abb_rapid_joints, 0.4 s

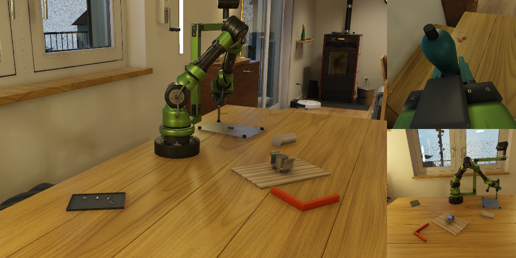R joints -28 39 62 125 -42 -13 -1, -41 486 893, -45 72 -53, 85 53 -1, 35. Camera 716 -1305 1244, -43 87 -26, 90 45 1
MoveAbsJ [-28.1,39.4,62.3,124.8,-42.2,-12.9,-0.8], vmax, fine, tool0;
g_MoveTo 35.4;

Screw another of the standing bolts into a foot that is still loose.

MoveAbsJ [-27.2,39.4,63.7,124.5,-42.9,-11.7,-0.5], vmax, fine, tool0;
g_MoveTo 0.1;
